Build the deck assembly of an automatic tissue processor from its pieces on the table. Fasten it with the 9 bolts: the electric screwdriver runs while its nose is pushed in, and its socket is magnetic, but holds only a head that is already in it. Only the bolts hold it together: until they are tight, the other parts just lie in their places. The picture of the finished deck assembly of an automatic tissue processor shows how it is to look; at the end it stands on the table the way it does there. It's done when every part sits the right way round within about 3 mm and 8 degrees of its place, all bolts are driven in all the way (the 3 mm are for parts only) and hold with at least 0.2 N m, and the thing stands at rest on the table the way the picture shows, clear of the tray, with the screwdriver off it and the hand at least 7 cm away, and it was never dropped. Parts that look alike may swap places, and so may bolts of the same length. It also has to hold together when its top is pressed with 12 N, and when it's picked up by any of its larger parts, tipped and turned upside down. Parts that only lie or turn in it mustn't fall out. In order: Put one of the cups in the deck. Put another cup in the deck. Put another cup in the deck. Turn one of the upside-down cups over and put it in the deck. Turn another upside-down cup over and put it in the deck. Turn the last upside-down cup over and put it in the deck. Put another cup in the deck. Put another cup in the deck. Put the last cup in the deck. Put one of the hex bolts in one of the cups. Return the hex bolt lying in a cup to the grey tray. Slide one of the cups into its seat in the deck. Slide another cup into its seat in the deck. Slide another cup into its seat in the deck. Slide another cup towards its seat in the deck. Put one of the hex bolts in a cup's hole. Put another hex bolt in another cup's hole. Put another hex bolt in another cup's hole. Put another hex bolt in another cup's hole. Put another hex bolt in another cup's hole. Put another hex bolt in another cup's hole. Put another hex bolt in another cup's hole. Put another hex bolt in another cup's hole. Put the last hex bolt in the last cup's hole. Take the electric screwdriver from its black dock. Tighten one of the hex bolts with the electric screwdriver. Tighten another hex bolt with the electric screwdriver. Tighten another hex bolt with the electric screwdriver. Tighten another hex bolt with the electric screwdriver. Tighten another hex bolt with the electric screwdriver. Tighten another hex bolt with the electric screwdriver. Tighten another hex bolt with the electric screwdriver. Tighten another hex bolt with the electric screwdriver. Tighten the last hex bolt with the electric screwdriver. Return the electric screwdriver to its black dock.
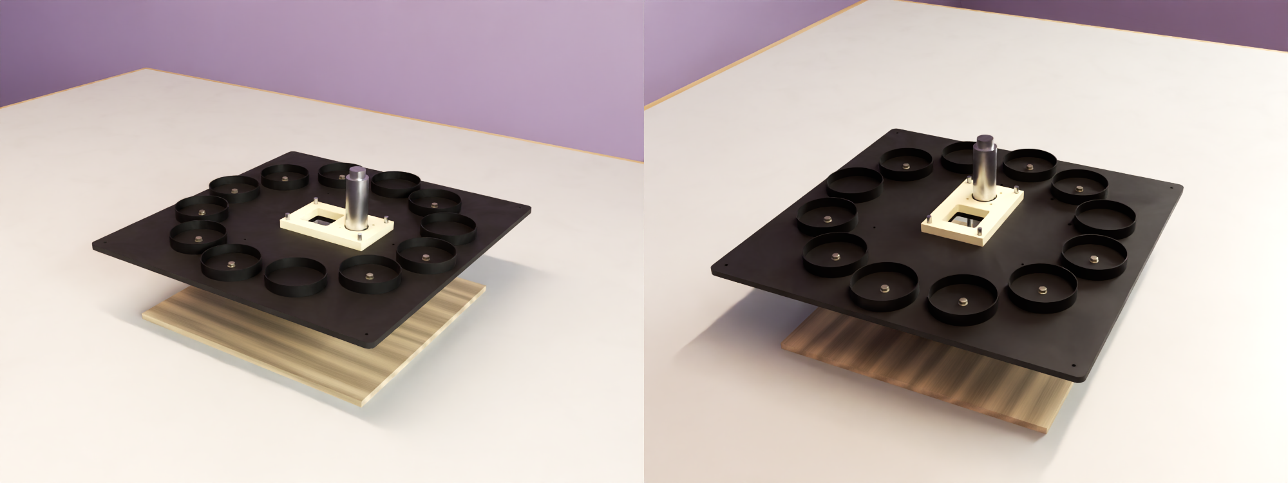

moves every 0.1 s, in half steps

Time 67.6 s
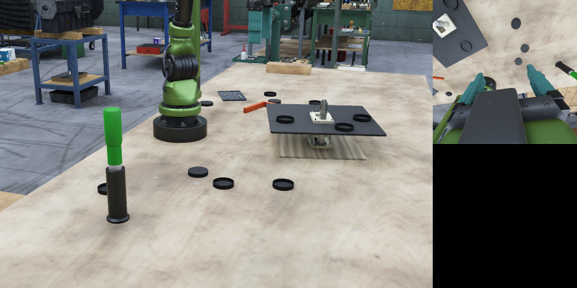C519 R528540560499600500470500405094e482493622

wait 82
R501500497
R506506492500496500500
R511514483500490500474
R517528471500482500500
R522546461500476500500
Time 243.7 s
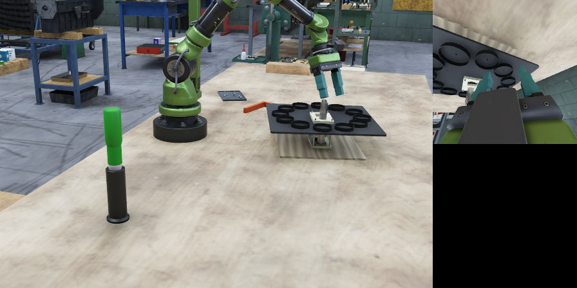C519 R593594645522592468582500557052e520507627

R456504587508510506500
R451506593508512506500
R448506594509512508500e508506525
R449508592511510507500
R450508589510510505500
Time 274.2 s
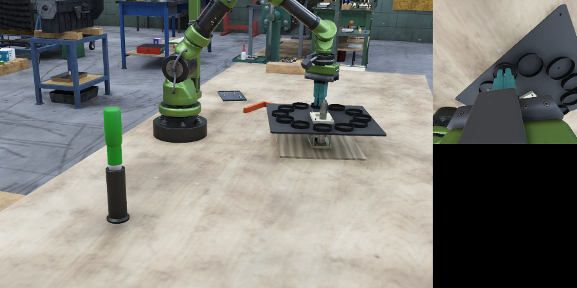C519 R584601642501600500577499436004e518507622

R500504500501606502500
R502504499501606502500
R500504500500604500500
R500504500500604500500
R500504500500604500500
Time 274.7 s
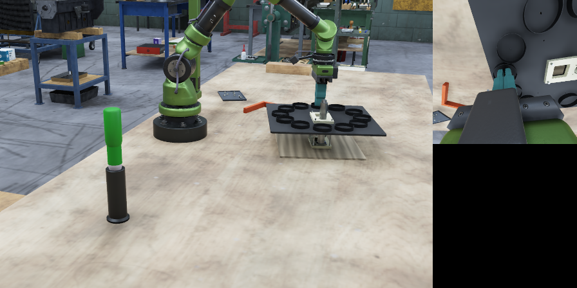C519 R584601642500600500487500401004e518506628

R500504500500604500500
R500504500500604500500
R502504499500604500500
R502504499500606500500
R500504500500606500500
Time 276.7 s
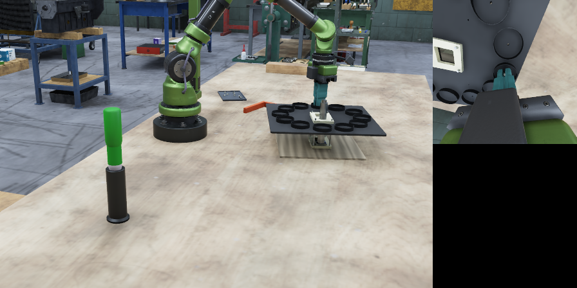C519 R584601642500600500462500593004e516505643

hold
R499496498
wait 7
R500496500
hold
hold
hold
hold
hold
hold
R498494501
hold
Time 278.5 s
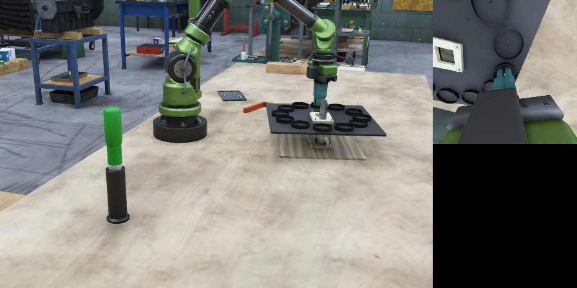C519 R584601642500600500462500592004e516505642

hold
R500498500
hold
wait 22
R500494500
R502492499
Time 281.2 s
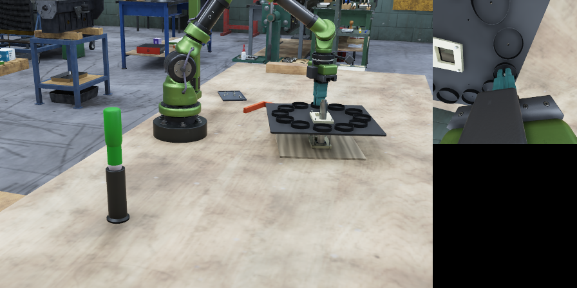C519 R584601642500600500462500593004e516505642

R503488501
R503482501
R503478501502494499500
R505476502502484499500
R512480504500466500500
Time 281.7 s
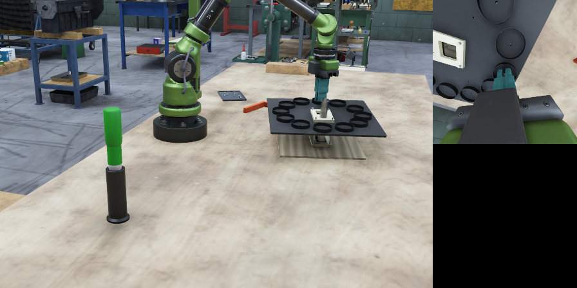C519 R585597641500600500454500589005e515504642

R518486504500444500500
R524492502500430500500
R526496502500426500500
R523498500499436498500
R517502500499454498500
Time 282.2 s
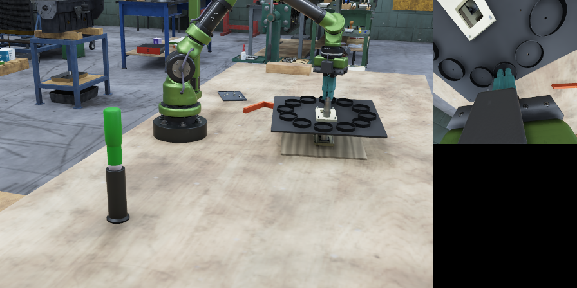C519 R590596642500600500414500551005e519507639

R510504499500472500500
R504506499500488500500
R501504497
R499502498
hold
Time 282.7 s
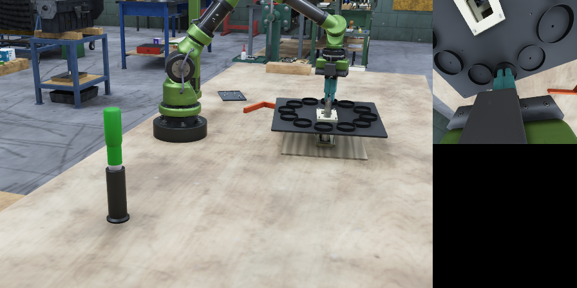C519 R592598642500600501408500539004e521508639

R499500496
hold
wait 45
R499496496
hold
R499492498498500501500
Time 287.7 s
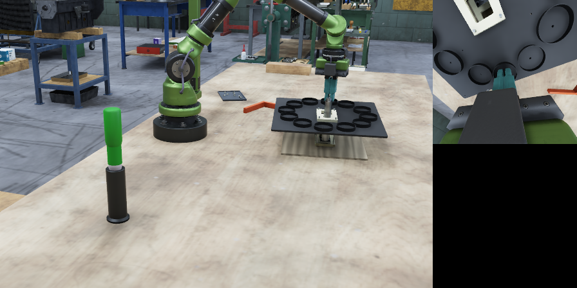C519 R592598642500600501408500539004e521508639

R499486498498498501500
R499482498500488500500
R499482503500472500500
R499484504500452500500
R499488504502430499500
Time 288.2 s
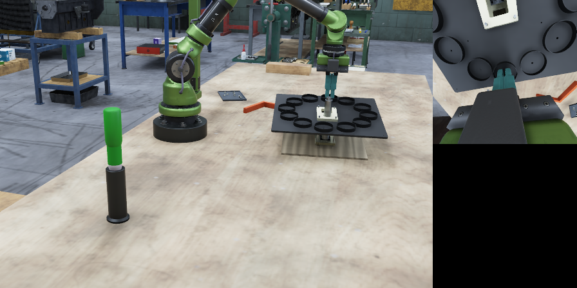C519 R592594642500600500401500511005e520507638

R499492503502416499500
R499496504500408500500
R499498504500404500500
R497504499500404500500
R500500500500504500500
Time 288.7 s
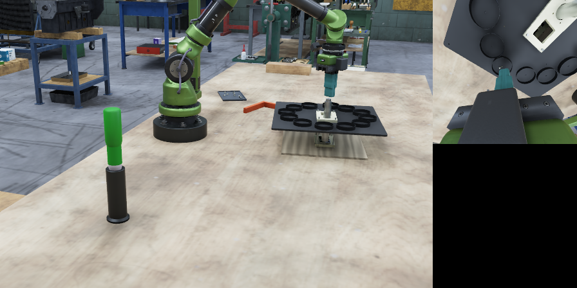C519 R591594642500600500422500437000e520507633

hold
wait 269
R500500500500500500515
hold
hold
hold
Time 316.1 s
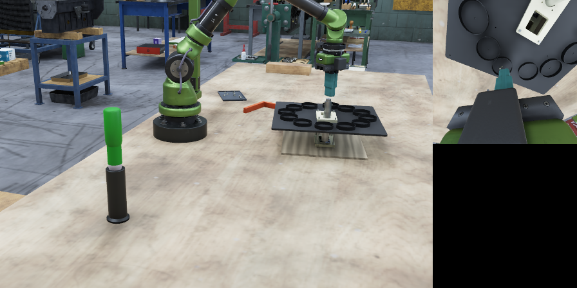C519 R592594642500600500412500453000e520507634

hold
hold
R500498500
R500496500
R500492500
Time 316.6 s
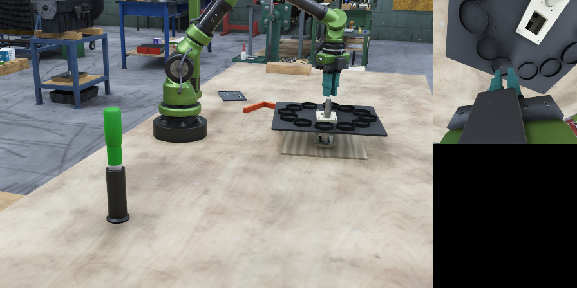C519 R591593642500600500412500453015e519507634

R500488500
R504484494500498500500
R509484484500496500500
R511492477500492500540
R513502470500490500540
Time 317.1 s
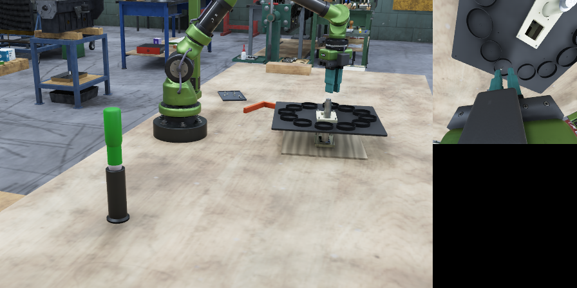C519 R593590640500600500413500451015e519507633

R514506474500492500540
R511510482500494500540
R505508490500496500540
R503502497500498500540
R500500500500500500530
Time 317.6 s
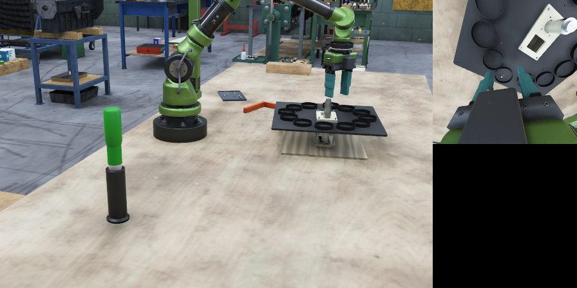C519 R595591635500600500416500446055e522509631

hold
R500500500
hold
hold
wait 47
R500498500
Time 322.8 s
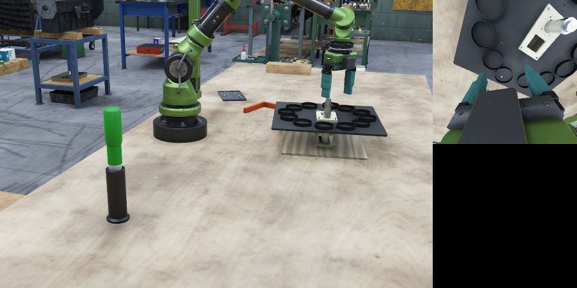C519 R595591635500600500416500446084e522509631

R500494500
R500486500
R498482501500498500500
R499480503501492502500
R499480503503484503500
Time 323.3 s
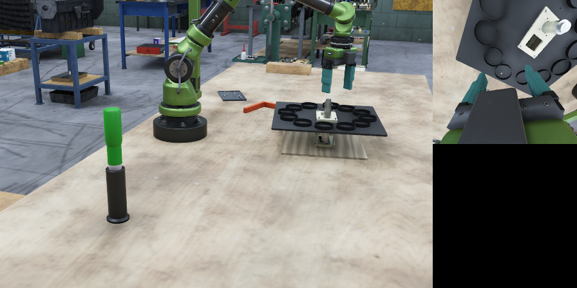C519 R595587636499600501418499443084e521508631

R498486505506468506500
R496492508509450508460
R496500512510434511460
R494506513510426516460
R494512513508422518500
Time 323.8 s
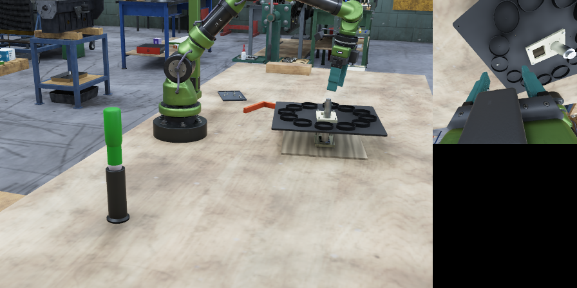C519 R594586638486599505462499408065e525511629

R494514513506422519460
R494518513502424518466
R494520513500426519500
R493524511498430518500
R494526508496436514500
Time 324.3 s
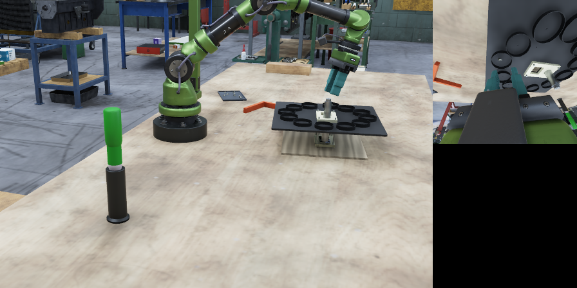C519 R592591641470595492524499403029e534521632

R494526508496448512500
R496524508496464508500
R499520503497482503500
R498516501499492503500
hold
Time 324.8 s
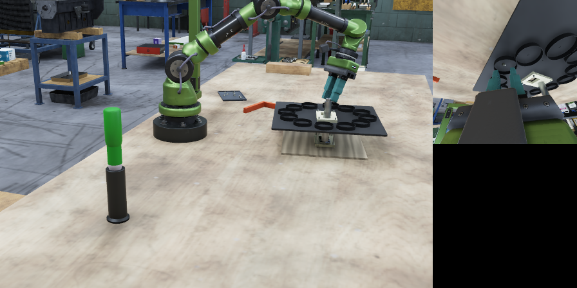C519 R591597642468592480552500415024e537524636

R500502500
hold
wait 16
R500502500500496500488
R501506497500484500500
R503510497500476500500
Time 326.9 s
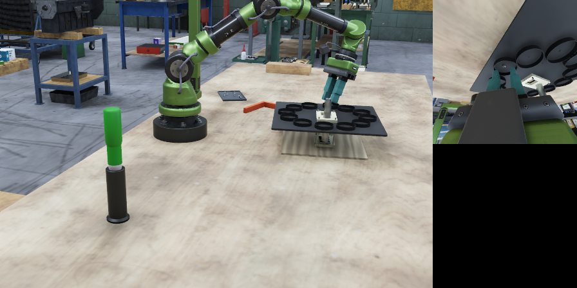C519 R591598642469593478558500419019e537524636

R501512497
R499512498499496498500
R500510500
R500508500
hold
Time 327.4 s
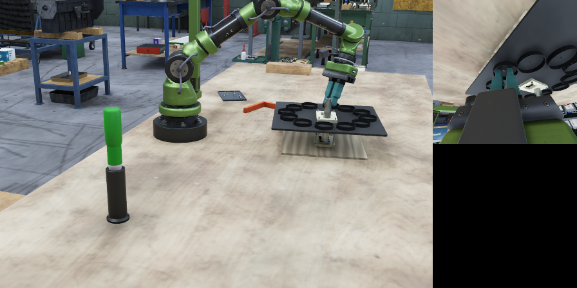C519 R592601642471593476562499421012e537524636

hold
R500502500500500500488
hold
hold
hold
